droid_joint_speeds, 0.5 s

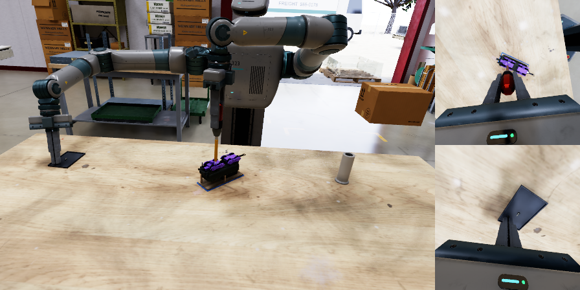R joints 72 88 -82 83 -80 62 154, 531 -702 18, 33 11 -94, -31 95 0, 2. L joints 112 1 -97 78 113 -88 -29, 585 -110 225, 0 0 -100, -97 25 0, 30. Torso joints 572. Base. Camera 1369 -67 527, -90 -4 -44, -7 100 4

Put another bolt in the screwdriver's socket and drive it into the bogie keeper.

[0.00, 0.00, 0.00, 0.00, 0.00, 0.00, 0.00, 0.97, -0.01, 0.00, 0.00, 0.01, -0.01, 0.01, 0.01, 0.84, 0.000, 0.000, 0.000, 0.000]
